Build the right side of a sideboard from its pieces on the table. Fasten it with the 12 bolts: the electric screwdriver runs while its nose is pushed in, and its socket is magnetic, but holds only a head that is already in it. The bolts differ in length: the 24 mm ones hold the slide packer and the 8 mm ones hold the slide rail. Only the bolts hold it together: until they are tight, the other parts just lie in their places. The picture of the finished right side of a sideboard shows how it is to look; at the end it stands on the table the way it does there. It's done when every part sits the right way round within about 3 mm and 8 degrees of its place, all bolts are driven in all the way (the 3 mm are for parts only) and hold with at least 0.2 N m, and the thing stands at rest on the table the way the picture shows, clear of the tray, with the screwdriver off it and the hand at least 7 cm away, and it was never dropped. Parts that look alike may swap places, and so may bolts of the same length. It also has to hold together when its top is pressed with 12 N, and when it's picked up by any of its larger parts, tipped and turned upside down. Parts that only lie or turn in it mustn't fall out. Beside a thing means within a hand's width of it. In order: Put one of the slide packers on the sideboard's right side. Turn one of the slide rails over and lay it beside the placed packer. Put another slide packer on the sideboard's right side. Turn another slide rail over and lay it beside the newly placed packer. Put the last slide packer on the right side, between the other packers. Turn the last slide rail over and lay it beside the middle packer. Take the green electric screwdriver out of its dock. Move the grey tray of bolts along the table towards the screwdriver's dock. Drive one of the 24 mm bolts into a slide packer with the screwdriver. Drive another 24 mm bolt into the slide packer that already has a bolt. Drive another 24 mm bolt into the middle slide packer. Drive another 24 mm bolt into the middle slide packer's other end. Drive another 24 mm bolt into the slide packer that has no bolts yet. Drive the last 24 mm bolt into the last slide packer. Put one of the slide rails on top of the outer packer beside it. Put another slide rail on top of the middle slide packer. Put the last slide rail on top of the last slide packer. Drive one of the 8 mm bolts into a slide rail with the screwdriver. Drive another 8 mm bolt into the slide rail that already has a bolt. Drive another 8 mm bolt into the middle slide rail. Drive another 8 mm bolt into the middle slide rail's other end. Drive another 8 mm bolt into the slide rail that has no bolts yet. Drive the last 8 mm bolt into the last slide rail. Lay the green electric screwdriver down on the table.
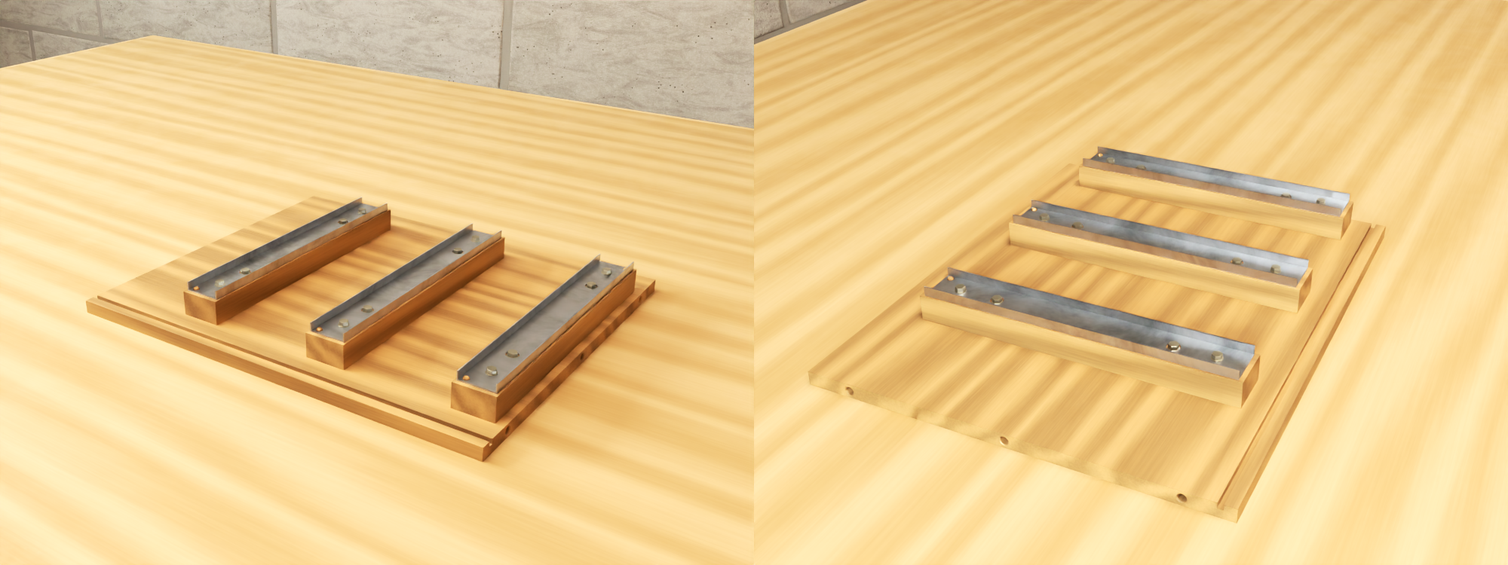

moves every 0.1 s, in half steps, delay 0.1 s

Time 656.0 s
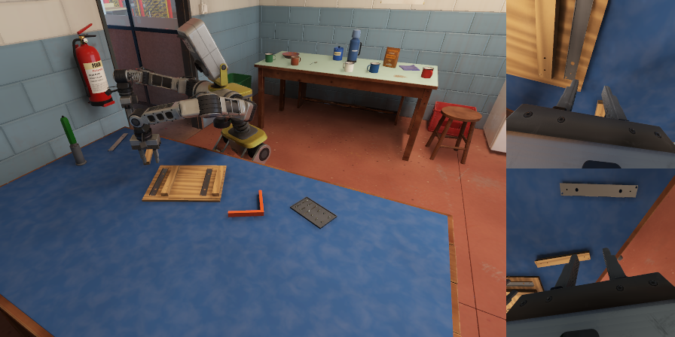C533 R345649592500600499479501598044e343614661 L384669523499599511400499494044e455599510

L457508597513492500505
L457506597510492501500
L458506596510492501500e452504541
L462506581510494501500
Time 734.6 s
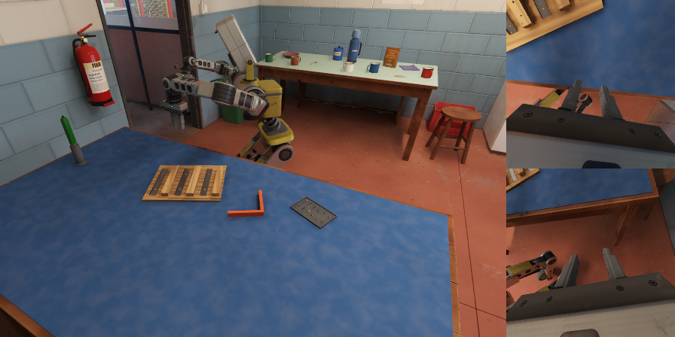C533 R388647676478576439406500534044e446629759 L410649566500600500417500556035e470594527

R494502482 L510502485 B516499479
R503500515500502500500 L490500512500504500500 B524499464
R510500535500508500500 L478500529500508500500 B531499452
R514500536498510499500 L476500532500510500500 B538498442
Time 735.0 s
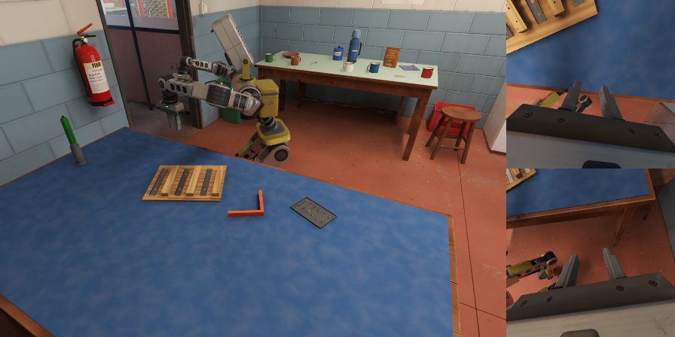C533 R383647681474576441408500540044e447629762 L398649570500600500420500560035e450595528

R514500533498510499500 L478500532500510500500 B543497435
R512502529500508500500 L483500530500508500500 B546497430
R513502522500506500500 L489502522500506500500 B548497427
R511500512 L494500513500504500500 B548497426
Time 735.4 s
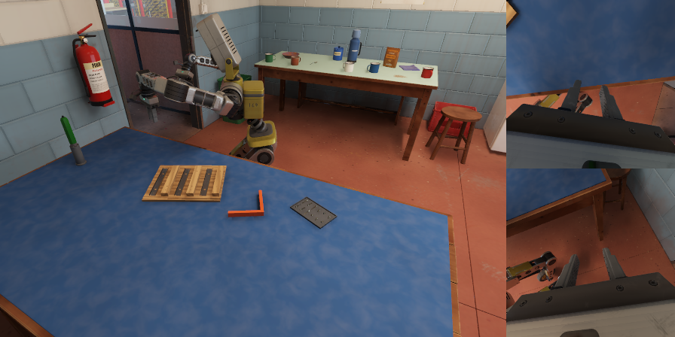C533 R378647704461576448420500561044e459627768 L368649594500600500437500577035e415594539

R505500507 L498500509 B547497428
R502500501 L502500501 B544497432
R495500496 L501500493500498500500 B540497439
R488500490500496500500 L503498484500496500500 B534498448
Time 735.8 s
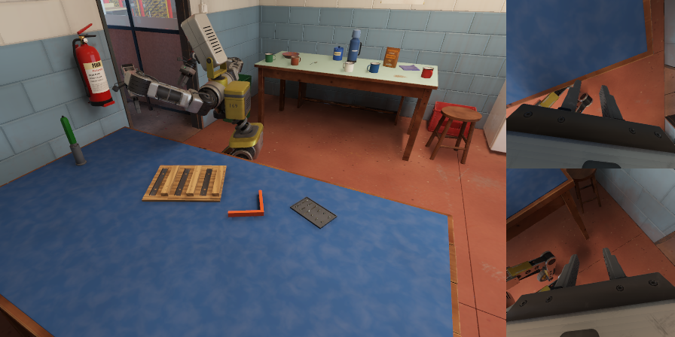C533 R376647731449576460439501579044e471627772 L337650627500600500459500591035e366594565

R480500483500492500500 L504498474500494500500 B527499459
R474498478500492500500 L504500464502492501500 B519499471
R470498474502492501500 L505500460502490501500e520502464 B510500484
R467500471502490501500e447510507 L506500456500488500500 B505500499
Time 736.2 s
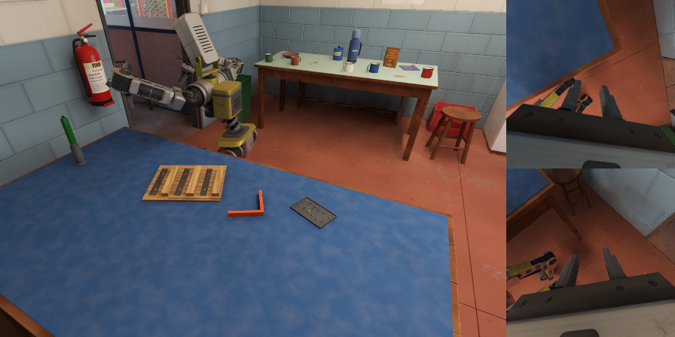C533 R372647740447576463444501583044e469629774 L327650638500600500465500594035e353595571

R460498466500486500500 L506498447500486500500 B511500517
R454498461500484500500 L507500440500486500500 B523501535
R451506456501486498500 L506504437498486499500 B534502550
R458502459500488500500e439504495 L510502445500486500500 B539502557
